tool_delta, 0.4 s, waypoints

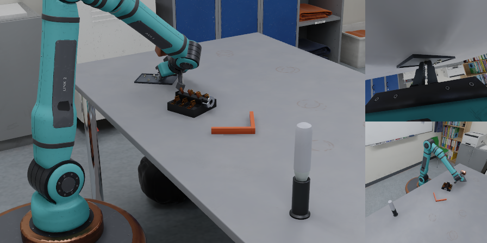R -102 744 2151, -45 58 68, -83 0 -55, 7. Base. Camera 764, -1 40 92, 100 3 0

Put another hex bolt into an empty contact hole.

R500501500500500500497
